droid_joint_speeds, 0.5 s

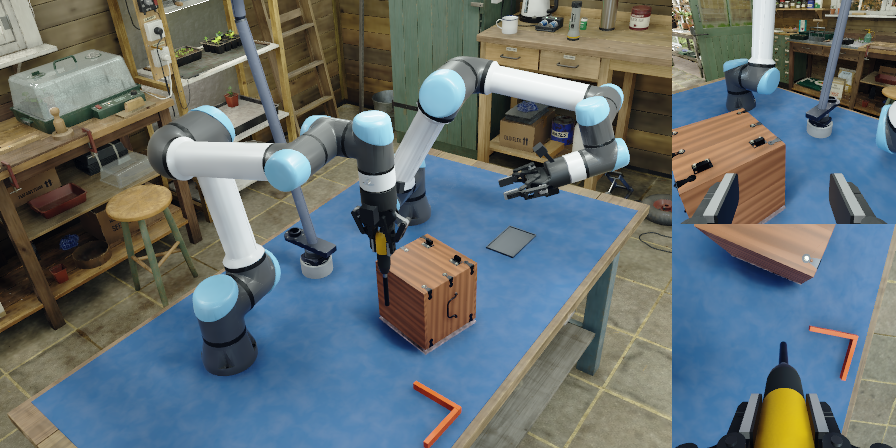R joints 9 -9 91 82 90 90, 455 -222 404, 1 1 -100, 99 15 1, 29. L joints -10 28 69 25 61 9, 516 242 332, -74 -61 -27, -64 77 1, 60. Camera 1166 -1089 1183, -59 60 -54, 75 65 -10

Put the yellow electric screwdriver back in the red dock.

[-0.61, -0.22, 0.20, -0.03, -0.01, -0.08, 0.77, 0.00, 0.00, 0.00, 0.00, 0.00, 0.00, 0.30]
